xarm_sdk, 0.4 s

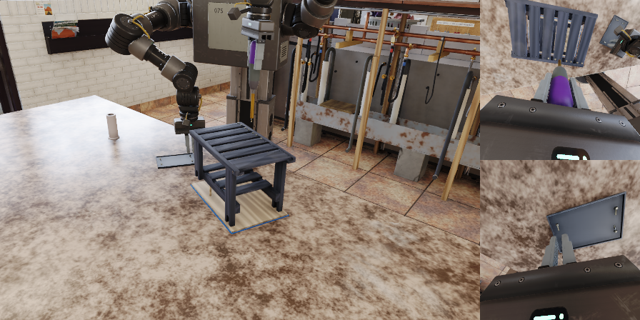R 358 -78 47, 0 2 -100, 56 -83 -2, 10. L 477 198 416, 2 -4 -100, -71 -70 1, 33. Base. Camera 1478 518 624, -85 -30 -44, -35 94 3
right.set_servo_cartesian([358.3, -77.9, 47.0, -179.0, -0.7, 34.1])
right.set_gripper_position(74)
left.set_servo_cartesian([476.7, 198.3, 416.3, 179.5, -2.4, -45.2])
left.set_gripper_position(253)
base.move(0.0, 0.0, 0.0)

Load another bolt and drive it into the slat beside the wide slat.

right.set_servo_cartesian([357.1, -78.3, 42.6, -180.1, 0.1, 33.8])
right.set_gripper_position(75)
left.set_servo_cartesian([508.8, 251.6, 384.7, 179.8, -2.3, -45.2])
left.set_gripper_position(0)
base.move(0.0, -0.1, 0.0)
